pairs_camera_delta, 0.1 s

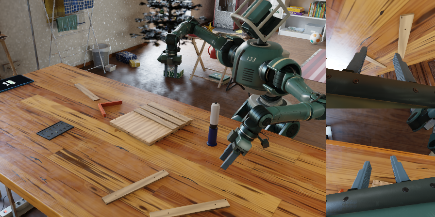R 44 -192 1916, -2 89 45, 97 13 -21, 42. L 218 189 1189, -53 78 32, -10 31 -94, 56. Base. Camera 1592, 2 -89 -45

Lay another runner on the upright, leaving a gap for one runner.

R: position x=+0 y=+1 z=+1 rotation rx=+0.1 ry=+0.0 rz=+0.0 | L: position x=-12 y=+40 z=-26 rotation rx=+3.7 ry=-12.2 rz=+0.9 | base forward=+0 left=+0 turn_left=+0.0
